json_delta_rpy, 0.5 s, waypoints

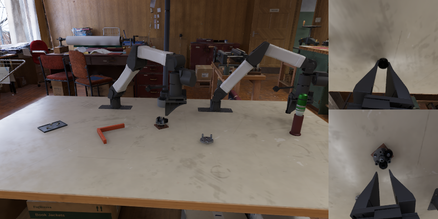R 321 30 77, 0 0 -100, -100 -6 0, 30. L 159 672 48, 0 -2 -100, -99 16 -1, 24. Camera 1361 104 476, -94 -8 -35, -8 100 0

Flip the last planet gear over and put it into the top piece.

{"right": {"position": {"x": -0.4, "y": -1.2, "z": -1.1}, "rotation": {"roll": 0.3, "pitch": 0.3, "yaw": -0.6}, "grip": 0.56}, "left": {"position": {"x": 2.6, "y": -3.2, "z": 4.5}, "rotation": {"roll": 0.7, "pitch": -0.3, "yaw": -0.6}, "grip": 0.27}}
